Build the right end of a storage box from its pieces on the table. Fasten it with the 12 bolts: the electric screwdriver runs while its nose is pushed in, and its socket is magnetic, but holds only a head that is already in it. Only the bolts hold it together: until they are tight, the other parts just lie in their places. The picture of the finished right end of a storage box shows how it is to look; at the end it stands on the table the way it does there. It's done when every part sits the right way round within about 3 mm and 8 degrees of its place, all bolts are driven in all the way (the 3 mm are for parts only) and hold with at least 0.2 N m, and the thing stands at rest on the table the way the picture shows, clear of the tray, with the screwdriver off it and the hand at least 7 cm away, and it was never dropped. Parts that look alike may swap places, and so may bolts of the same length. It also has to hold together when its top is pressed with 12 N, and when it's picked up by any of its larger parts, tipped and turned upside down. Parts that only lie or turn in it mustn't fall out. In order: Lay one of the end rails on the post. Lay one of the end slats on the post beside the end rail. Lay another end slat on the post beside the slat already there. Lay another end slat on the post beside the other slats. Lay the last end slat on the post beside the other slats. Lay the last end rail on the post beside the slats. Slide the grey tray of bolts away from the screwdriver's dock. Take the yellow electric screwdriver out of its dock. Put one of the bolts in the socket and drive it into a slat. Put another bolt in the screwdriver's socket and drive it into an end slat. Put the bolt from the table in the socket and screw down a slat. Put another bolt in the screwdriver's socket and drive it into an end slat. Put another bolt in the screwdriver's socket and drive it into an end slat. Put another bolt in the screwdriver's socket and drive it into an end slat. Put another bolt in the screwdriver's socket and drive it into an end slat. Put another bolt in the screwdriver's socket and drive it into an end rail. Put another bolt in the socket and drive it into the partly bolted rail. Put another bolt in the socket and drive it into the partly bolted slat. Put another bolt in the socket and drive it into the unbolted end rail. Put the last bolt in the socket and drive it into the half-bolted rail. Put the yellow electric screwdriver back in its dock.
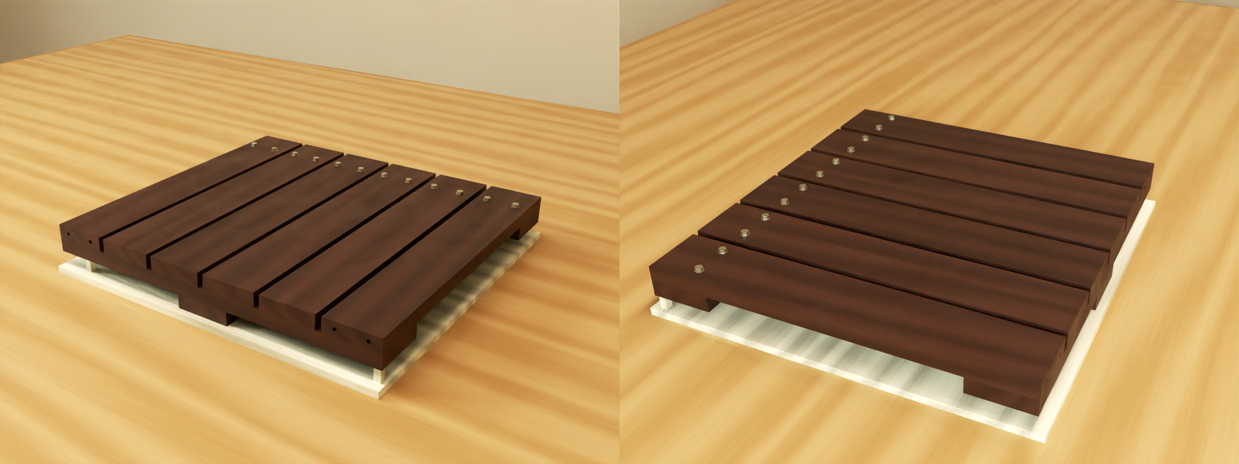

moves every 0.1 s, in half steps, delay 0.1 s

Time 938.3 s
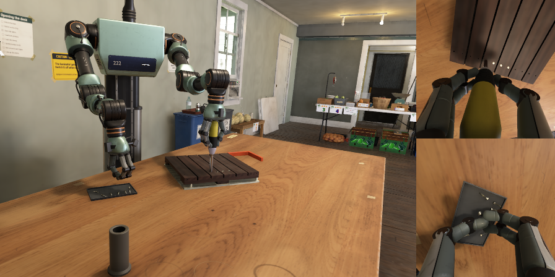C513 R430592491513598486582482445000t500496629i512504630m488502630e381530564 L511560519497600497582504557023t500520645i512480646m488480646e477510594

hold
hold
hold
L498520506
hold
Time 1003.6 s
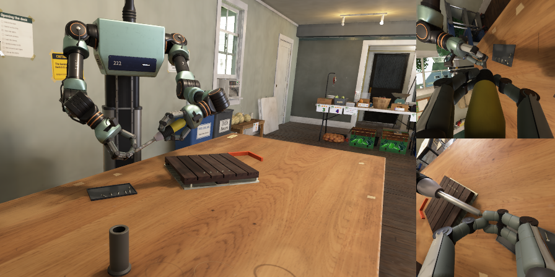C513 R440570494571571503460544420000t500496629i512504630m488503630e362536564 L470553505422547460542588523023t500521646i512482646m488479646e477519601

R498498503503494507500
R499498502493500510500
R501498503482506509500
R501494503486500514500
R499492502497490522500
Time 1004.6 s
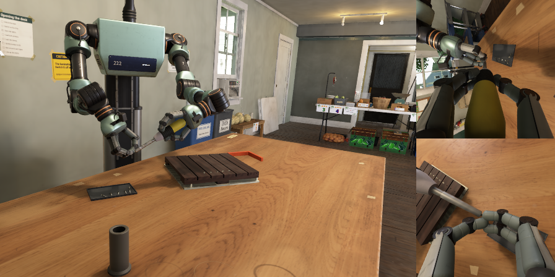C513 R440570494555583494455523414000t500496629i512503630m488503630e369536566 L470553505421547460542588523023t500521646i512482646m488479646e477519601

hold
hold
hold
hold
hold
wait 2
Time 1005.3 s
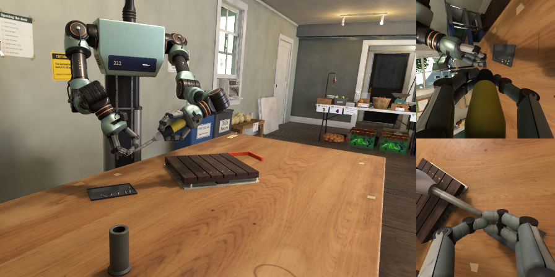C513 R440570494554584495455523414000t500496629i512503630m488503630e369535566 L470553505421547460541588523023t500521646i512482646m488479646e477519601

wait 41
R501498503t500505497i500496498m500497498
Rt500500498i500501498m500502499
Rt500493500i500507500m500508500
Rt500490501i500510501m500510501
Rt500490502i500510501
Rt500494501i500506501
Ri500502500
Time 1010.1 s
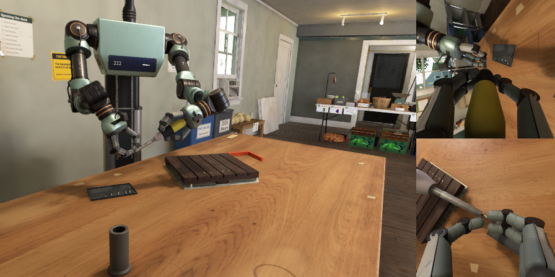C513 R440570494554584495455523414007t500488629i512512631m488511630e369535566 L470553505422547460541588523023t500521646i512482646m488479646e477519601

hold
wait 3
R499496502
R496492502 L501496503
R491484503 L504496505501500498500
R485480504501502503500 L512496511502498497500
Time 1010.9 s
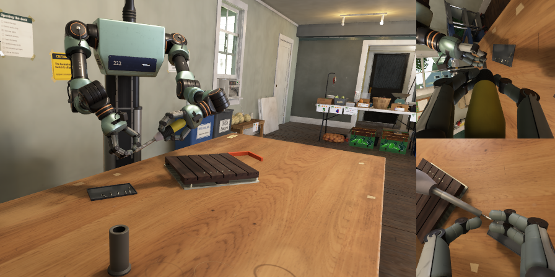C513 R440569494554584495455523414011t500485630i512514631m488513631e369536566 L470553505422547460542588523023t500521646i512482646m488479646e477519601

R482482505504508508500 L528496519507496493500
R484494506512518515500t500502500m500499500 L551496529512494486500
R492520509519532525500t500505498i500497499m500497499 L574492537517490482500
R499546509526546537500t500508496i500494497m500494497 L590494545521488480500
R505564511527556542500t500510494i500492496m500492496 L590496545521488480500
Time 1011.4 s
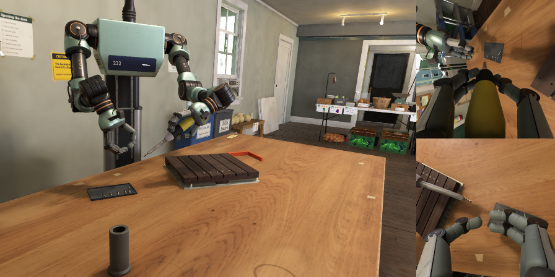C513 R436570495541591496437524426007t500488629i512513630m488512630e374534566 L483553512430560461549580534023t500521646i512482646m488479646e483521605

R507566507523560544500t500507496 L589496543519488479500
R505566511518560545500t500496503i500501502m500502502 L588492544520486477500
R503556509511552541500 L588490544520484477500
R502540508504538529500 L585490545517486478500
R498522506502524518500i500502501 L584492544517486478500
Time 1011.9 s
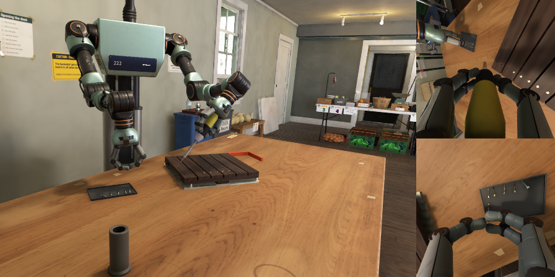C513 R437586496505600502406505467000t500491628i512509629m488508629e387526563 L505552522446577466557563552023t500521646i512482646m488479646e490520609

L582492543517486478500
L582492540516484477500
L585492545517484475500
L583492545516484477500
R499498502 L574494537512484479500
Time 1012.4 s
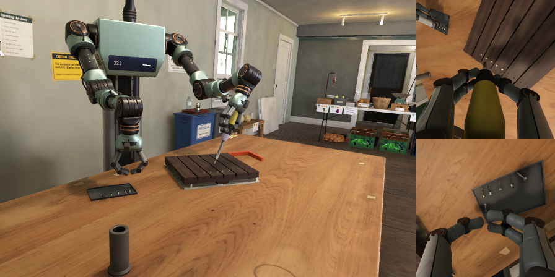C513 R437590496497600503403498477004t500488629i512510630m488510630e390524561 L531550535470592473559540570023t500521646i512482646m488479646e499517613

L556502528509488482500
L535512516506492487500
L514516507504496493500
L502514504
L496506499
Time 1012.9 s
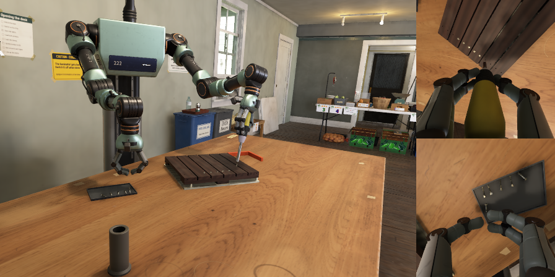C513 R437590496497600502403498477004t500488629i512510630m488510630e390523561 L542553540483596477557528577023t500521646i512482646m488479646e501516614

hold
hold
hold
hold
hold
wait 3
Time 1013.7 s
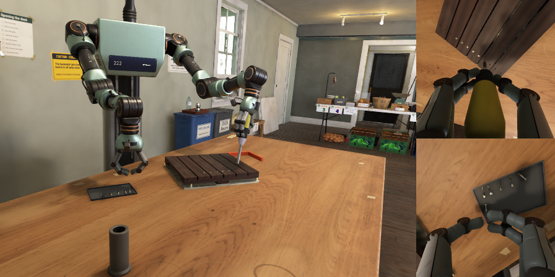C513 R437590496497600503403498477004t500488629i512510630m488510630e390524561 L542554540483596478557528577023t500521646i512482646m488479646e501516614

hold
hold
hold
hold
hold
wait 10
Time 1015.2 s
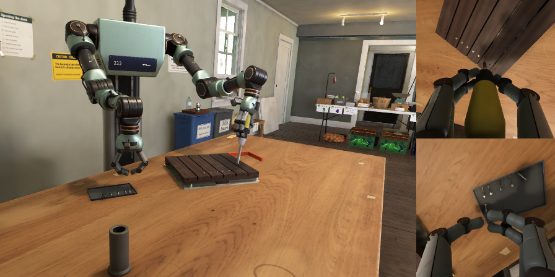C513 R437590496497600503403498477004t500488629i512510630m488510630e390524561 L542554540483596478557528577023t500521646i512482646m488479646e501516614

hold
hold
hold
hold
hold
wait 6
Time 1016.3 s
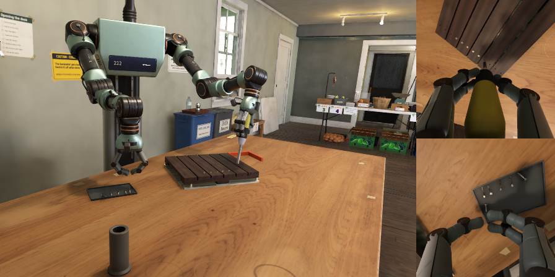C513 R437590496497600503403498477004t500488629i512510630m488510630e390524561 L542554540483596478557528577023t500521646i512482646m488479646e501516614

hold
hold
hold
hold
hold
Lt500477490
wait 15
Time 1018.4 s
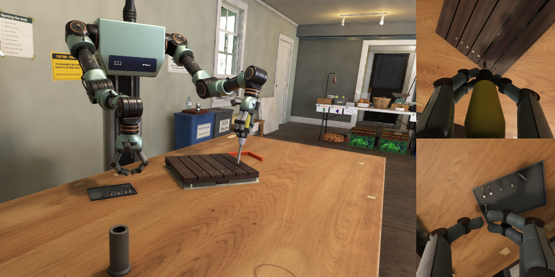C513 R437590496497600503403498477004t500488629i512510630m488510630e390524561 L542554540483596478557528577023t500521645i512482646m488479646e501516614

hold
hold
hold
hold
hold
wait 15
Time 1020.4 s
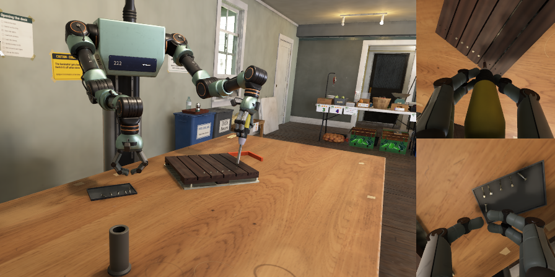C513 R437590496497600503403498477004t500488629i512510630m488510630e390524561 L542554540483596478557528577023t500521645i512482646m488479646e501516614

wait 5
R496502502 L496498502
R497518501500504500500 L492504502
R497534498500506500500 L489508502498498499500
R498542496500506500500 L492506502
R498542496500506500500 L494502501
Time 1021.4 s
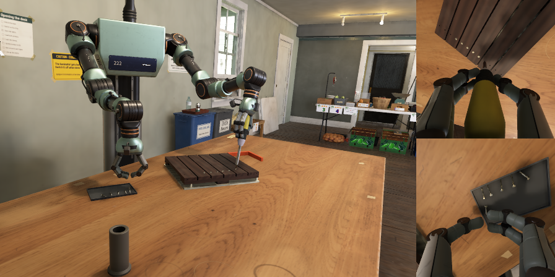C513 R437595496497600503402498480005t500488629i512510630m488510630e390522559 L541556540483596477556528578023t500521645i512482646m488479646e500518615

R497530498 L496498499
R496520499498504499500 L497498501
R494510501498510499500 L498500503i500516494
R492502502501520498500 L499498504
R489498502501540498500 L501496506
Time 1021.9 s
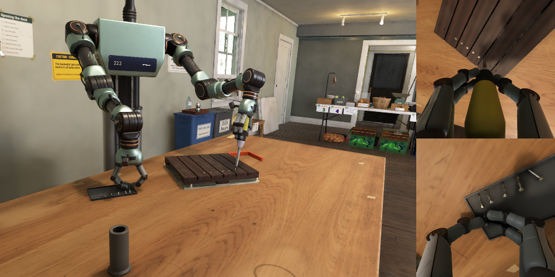C513 R437602495497600503401498485005t500488629i512510630m488510630e390519556 L540557540483596477556528578023t500521645i512482646m488479646e499518615

R483496503500556500500 L501496506
R482496505500560500500 L500496507503500499500
R482498505500558500500 L498496503504500498500
R484498506500556500500 L493494496508500496500
R484494509500550500500 L489492488513500492500
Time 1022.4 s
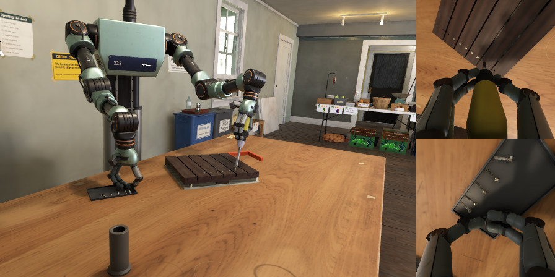C513 R434602495499600504405498531005t500488629i512510630m488510630e388522558 L541557540483596478557528578023t500521646i512482646m488479646e500518615

R491486506500532500500 L484492480514500490500
R497476505500514500500 L484492477514500490500
R503460509 L481494478517500489500
R505452518 L483494479517500489500
R505452518 L485494483513500492500
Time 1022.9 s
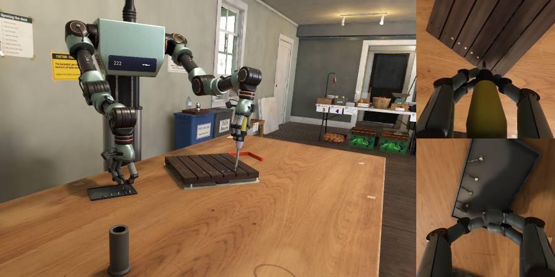C513 R432596496501600504416498554005t500488629i512510630m488510630e387527563 L537556535492599492558511581023t500521646i512482646m488479646e494511603

R502462516 L487492487510500492500
R501478510 L491494492506500494500
L493494496503500495500
L496496499501500498500
hold
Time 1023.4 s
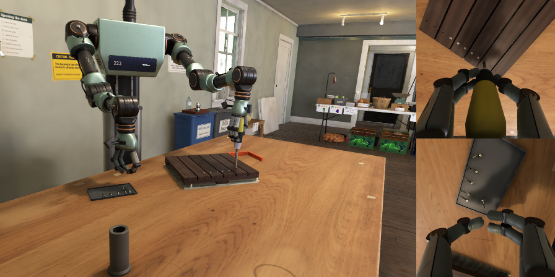C513 R433590499500600504416498554005t500488629i512510630m488510630e387528565 L535556532497600499559503581023t500521645i512482646m488479646e492507599

hold
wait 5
Lt500482493i500513495m500514495
L498496503t500486495i500510497m500511497
L498498503t500488496i500507497m500509497
Lt500490497i500506498m500508498
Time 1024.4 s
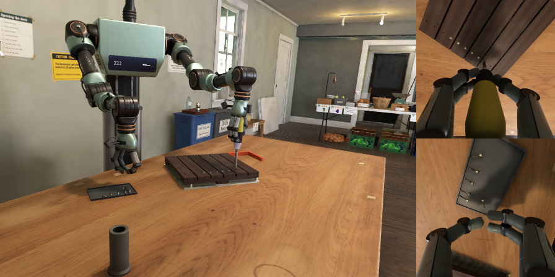C513 R433590499500600504416498554005t500488629i512510630m488510630e387528565 L535556531497600499559503581024t500521646i512482647m488479646e492507599

L496498502t500491497i500505498m500507498
L496500502t500492498
Lt500493498i500504499m500506498
L498498503
L499498502t500494498
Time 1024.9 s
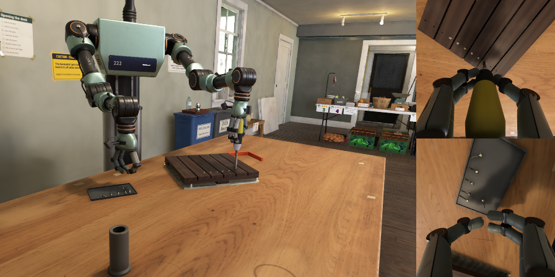C513 R433590499500600504416498554005t500488629i512510630m488510630e387528565 L535557531497600499559503581025t500522646i512481647m488478646e492507599

Li500504499m500505498
L498498503t500497499i500502499m500503499
Lt500499500i500501500m500501500
Lt500501500i500499500m500499500
Lt500501500i500498500m500498500
Lt500501500m500499500
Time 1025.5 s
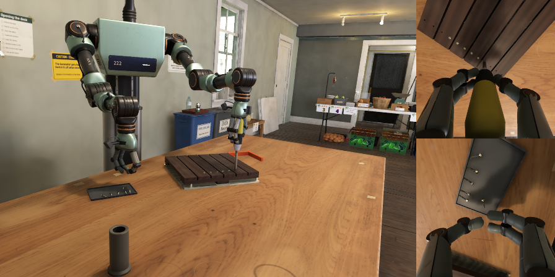C513 R433590499500600504416498554005t500488629i512510630m488510630e387528565 L535557531497600499559503581027t500523646i512480647m488477647e492507599

hold
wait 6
Lt500496499i500502500m500502500
L497502501t500493499i500505500m500505500
L497508501t500496499
L496510502i500502499m500502499
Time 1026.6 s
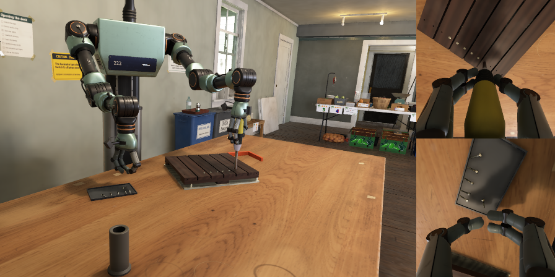C513 R433590499500600504416498554005t500488629i512510630m488510630e387528565 L535558531497600499559503581026t500522646i512480647m488478647e492507599

L498510503t500488495i500508497m500507497
L498512503t500480491i500514494m500513495
L498512503t500476489i500517493m500517494
L498512503t500477490i500516494
L498514503
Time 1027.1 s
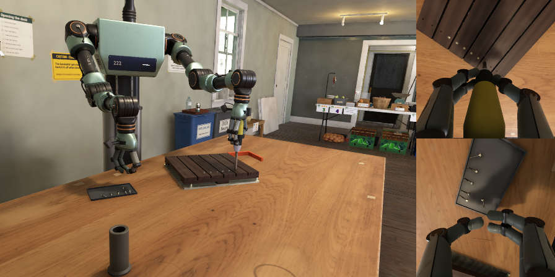C513 R433590499501600504416498554005t500488629i512510630m488510630e387527565 L535559531497600499559503581023t500520645i512482646m488479646e492506599

hold
L498516503
L498516503
L497518505
hold
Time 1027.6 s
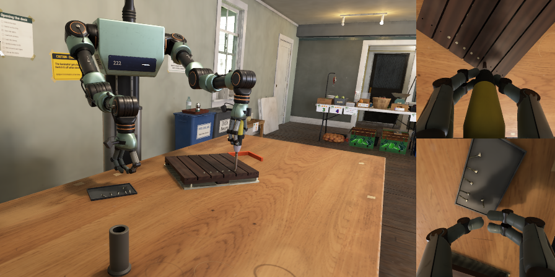C513 R433590499501600504416498554005t500488629i512510630m488510630e387527565 L535559531497600499559503581023t500520645i512482646m488479646e492506598

hold
L498518503
hold
hold
L497518505
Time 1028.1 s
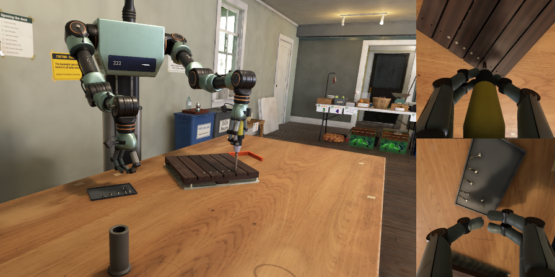C513 R433590499501600504416498554005t500488629i512510630m488510630e387527565 L535559531497600499559503581023t500520645i512482646m488479646e492506598

hold
L497518505
L498518503
hold
hold
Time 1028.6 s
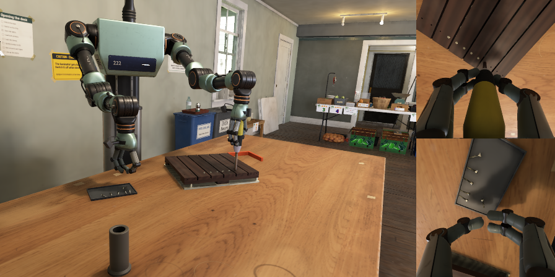C513 R433590499501600504416498554005t500488629i512510630m488510630e387527565 L535560531497600499559503581023t500520645i512482646m488479646e492506598

L497518505
hold
hold
L498518503
hold
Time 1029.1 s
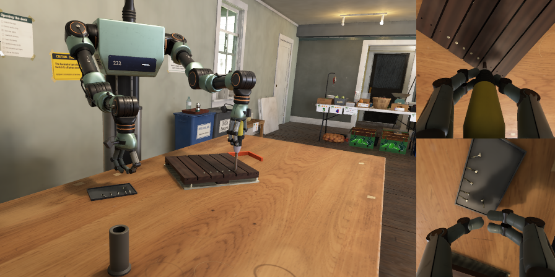C513 R433590499501600504416498554005t500488629i512510630m488510630e387527565 L535560531497600499559503581023t500520645i512482646m488479646e492506598

L497518505
hold
L498518503
L498520503
hold
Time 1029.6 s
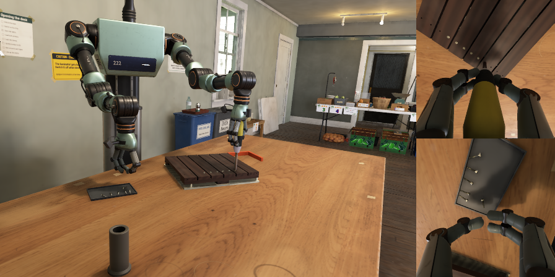C513 R433590499501600504416498554005t500488629i512510630m488510630e387527565 L535560531497600499558503581023t500520645i512482646m488479646e492506598

L497518505
hold
hold
hold
L497518505
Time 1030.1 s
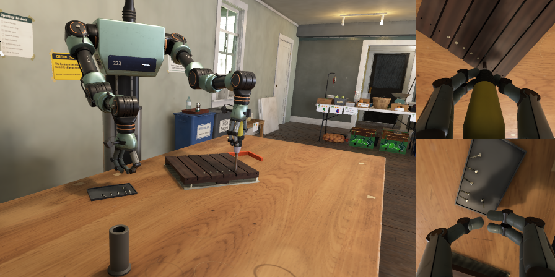C513 R433590499501600504416498554005t500488629i512510630m488510630e387527565 L535560531497600499559503581023t500520645i512482646m488479646e492506598

hold
L498518503
hold
L497518505
hold
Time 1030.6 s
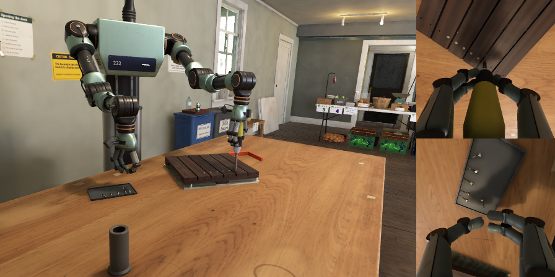C513 R433590499501600504416498554005t500488629i512510630m488510630e387527565 L535560531497600499559503581023t500520645i512482646m488479646e492506598

L498518503
L498518503
hold
L497518505
hold
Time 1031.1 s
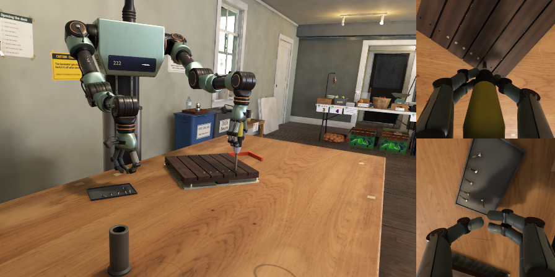C513 R433590499501600504416498554005t500488629i512510630m488510630e387527565 L535561531497600499559502581023t500520645i512482646m488479646e492506598

L498520503
hold
hold
L498518506
hold
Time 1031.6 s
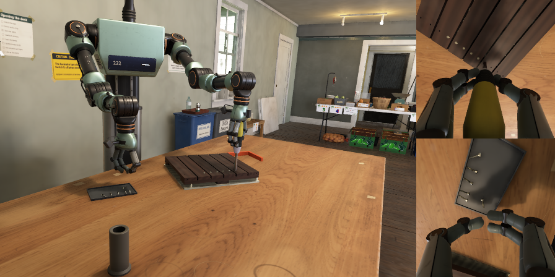C513 R433589499501600504416498554005t500488629i512510630m488510630e387527565 L535561531497600499558502581023t500520645i512482646m488479646e492506598

hold
hold
hold
L498518503
hold
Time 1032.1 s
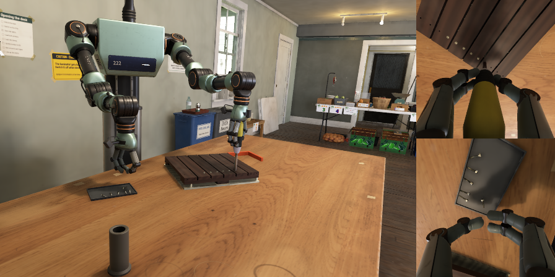C513 R433589499501600504416498554005t500488629i512510630m488510630e387527565 L535561531497600499559503581023t500520645i512482646m488479646e492506599

hold
hold
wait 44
L497514505
L498510506501500503500
L498506506
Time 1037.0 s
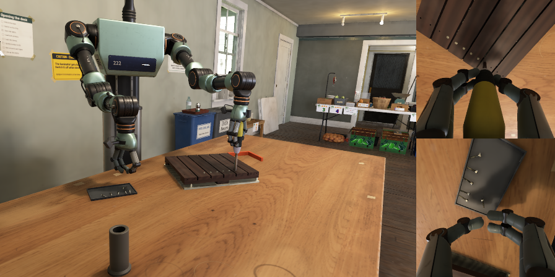C513 R433590499501600504416498554005t500488629i512510630m488510630e387527565 L535561531497600499559503581023t500520645i512482646m488479646e492506598

L497502505
R499498502 L497496505
L497494505
L497492505
L498490503
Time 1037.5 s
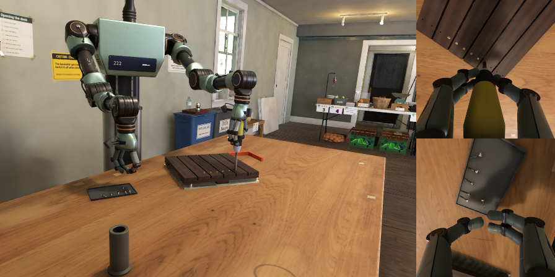C513 R433590499500600504416498554005t500488629i512510630m488510630e387528565 L535559531496600499559503581023t500520645i512482646m488479646e492507599

L499476502
L500462500499500502500
L504458498i500516494
L504462498
L503476499
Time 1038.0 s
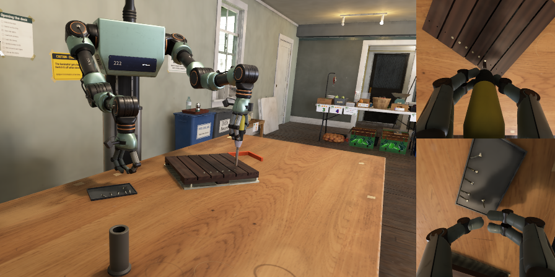C513 R433590499500600504416498554005t500488629i512510630m488510630e387528565 L536553531495600499559504581023t500520645i512482646m488479646e493504598

hold
hold
hold
hold
hold
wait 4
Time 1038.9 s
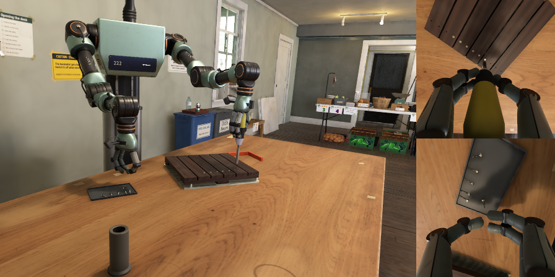C513 R433590499500600504416498554005t500488629i512510630m488510630e387528565 L537552530495600499559504581023t500520645i512482646m488479646e494503598

hold
hold
hold
hold
hold
hold
hold
hold
hold
hold
hold
Lt500478491
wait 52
Lm500517494
hold
hold
hold
hold
hold
hold
hold
hold
hold
hold
hold
hold
hold
hold
hold
R496494499498500499500 L496492502
R491488492495502497500 L498488503
R484478480491504492500 L498480503
R473470461484506487500 L498470503
R463470447479508484500 L499466502
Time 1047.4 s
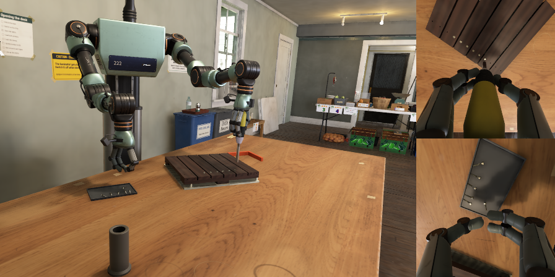C513 R432587495504600499417504555005t500488629i512510630m488510630e386529566 L537550531495600499559504581023t500520645i512481646m488479646e494503598

R461482443477510480500 L497470501
R465498448479508481500 L496480502
R473506461484504487500
R483508474488502492500
R492504490493502496500
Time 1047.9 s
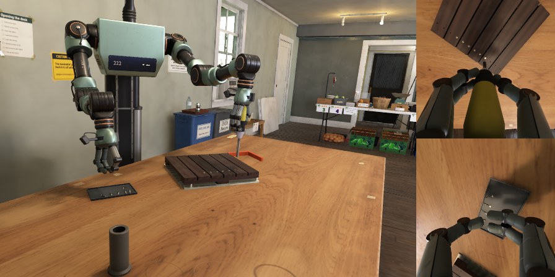C513 R424585481518596481422526558005t500488629i512510630m488510630e374534565 L537545530495600499559504581023t500520645i512481646m488479646e494502597

hold
hold
R499498502
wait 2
B502499503
B510496515
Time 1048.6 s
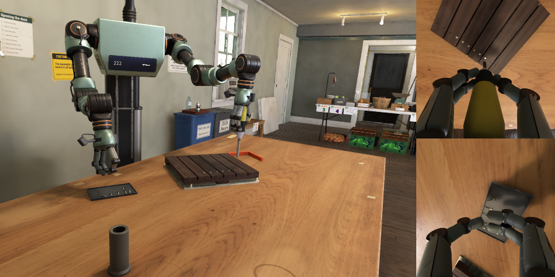C513 R424585480519596480423527558005t500488629i512510630m488510630e373534565 L537545531495600499558504581023t500520645i512481646m488479646e494502597

B522492533
B533488549
B539486558
B541486560
B537488555
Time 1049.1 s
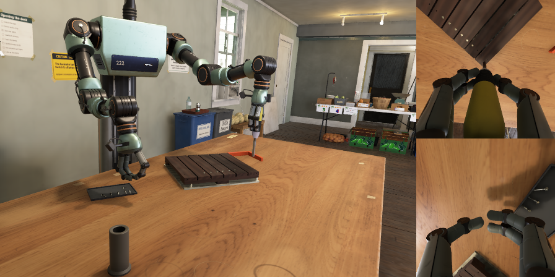C513 R455586470522596484414527543005t500488629i512510630m488510630e391534545 L559546538495600499544503590023t500520645i512481646m488478646e504501597

B529490545
B516494526
hold
hold
hold
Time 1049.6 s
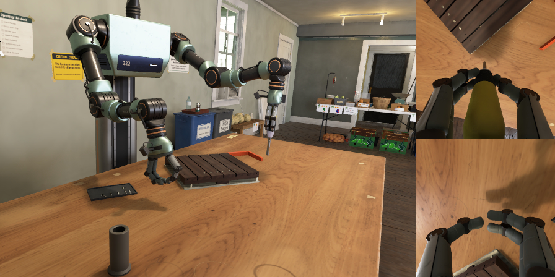C513 R472585468523596485411527536005t500488629i512510630m488510630e401534537 L568545546495600498535504593023t500520645i512482646m488478646e509503599

hold
hold
hold
hold
hold
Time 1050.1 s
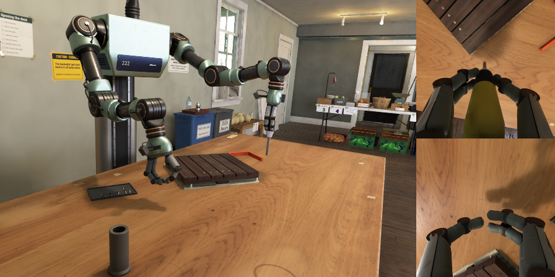C513 R472585468523596485411527536005t500488629i512510630m488510630e401534537 L569546545495600498535504593023t500520645i512482646m488478646e509502599

hold
hold
hold
hold
hold
